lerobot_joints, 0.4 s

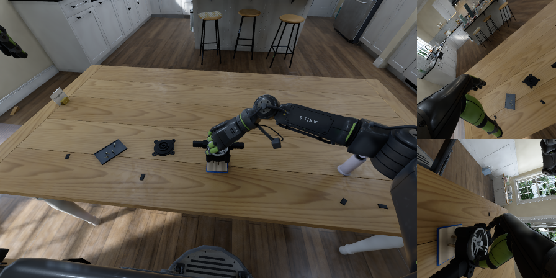R joints 78 29 -91 88 -61 52 77, 474 20 119, 36 37 -86, -71 70 1, 45, tips 18 6 124, 15 88 125, 6 44 74, -10 40 66, -21 39 60. L joints 7 99 36 103 99 -94 18, 366 445 445, 0 0 -100, -100 0 0, 96, tips 15 12 123, 21 -106 124, 4 -106 125, -13 -107 122, -28 -104 102. Torso joints 393. Base. Head 6 50. Camera 100 10 598, 64 7 -76, 10 -99 0
{"right_j1.pos": 78.2, "right_j2.pos": 29.4, "right_j3.pos": -90.5, "right_j4.pos": 87.8, "right_j5.pos": -61.0, "right_j6.pos": 51.5, "right_j7.pos": 77.2, "right_grip.pos": 47, "right_thumb_x.pos": 18.5, "right_thumb_y.pos": 6.0, "right_thumb_z.pos": 124.4, "right_index_x.pos": 15.2, "right_index_y.pos": 88.0, "right_index_z.pos": 125.2, "right_middle_x.pos": 6.1, "right_middle_y.pos": 43.6, "right_middle_z.pos": 74.4, "right_ring_x.pos": -9.6, "right_ring_y.pos": 40.5, "right_ring_z.pos": 66.1, "right_little_x.pos": -21.4, "right_little_y.pos": 39.3, "right_little_z.pos": 59.7, "left_j1.pos": 7.5, "left_j2.pos": 98.6, "left_j3.pos": 36.0, "left_j4.pos": 103.2, "left_j5.pos": 98.7, "left_j6.pos": -94.2, "left_j7.pos": 18.3, "left_grip.pos": 100, "left_thumb_x.pos": 15.0, "left_thumb_y.pos": 12.0, "left_thumb_z.pos": 123.1, "left_index_x.pos": 21.1, "left_index_y.pos": -105.6, "left_index_z.pos": 124.2, "left_middle_x.pos": 4.0, "left_middle_y.pos": -106.2, "left_middle_z.pos": 125.3, "left_ring_x.pos": -12.6, "left_ring_y.pos": -106.9, "left_ring_z.pos": 121.5, "left_little_x.pos": -28.2, "left_little_y.pos": -104.4, "left_little_z.pos": 102.2, "t1.pos": 392.8, "forward.pos": 0.0, "left.pos": 0.0, "turn_left.pos": 0.0, "pan.pos": 5.9, "tilt.pos": 49.6}

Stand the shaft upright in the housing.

{"right_j1.pos": 78.9, "right_j2.pos": 28.6, "right_j3.pos": -91.0, "right_j4.pos": 86.9, "right_j5.pos": -60.7, "right_j6.pos": 52.7, "right_j7.pos": 78.3, "right_grip.pos": 44, "right_thumb_x.pos": 16.4, "right_thumb_y.pos": 8.8, "right_thumb_z.pos": 123.4, "right_index_x.pos": 15.3, "right_index_y.pos": 88.2, "right_index_z.pos": 125.2, "right_middle_x.pos": 6.1, "right_middle_y.pos": 43.6, "right_middle_z.pos": 74.6, "right_ring_x.pos": -9.6, "right_ring_y.pos": 40.5, "right_ring_z.pos": 66.2, "right_little_x.pos": -21.2, "right_little_y.pos": 39.0, "right_little_z.pos": 60.0, "left_j1.pos": 7.5, "left_j2.pos": 98.6, "left_j3.pos": 36.0, "left_j4.pos": 103.2, "left_j5.pos": 98.7, "left_j6.pos": -94.2, "left_j7.pos": 18.2, "left_grip.pos": 100, "left_thumb_x.pos": 15.0, "left_thumb_y.pos": 12.0, "left_thumb_z.pos": 123.1, "left_index_x.pos": 21.1, "left_index_y.pos": -105.6, "left_index_z.pos": 124.2, "left_middle_x.pos": 4.0, "left_middle_y.pos": -106.2, "left_middle_z.pos": 125.3, "left_ring_x.pos": -12.6, "left_ring_y.pos": -106.9, "left_ring_z.pos": 121.5, "left_little_x.pos": -28.2, "left_little_y.pos": -104.4, "left_little_z.pos": 102.2, "t1.pos": 392.9, "forward.pos": 0.0, "left.pos": 0.2, "turn_left.pos": 0.0, "pan.pos": 5.9, "tilt.pos": 49.6}
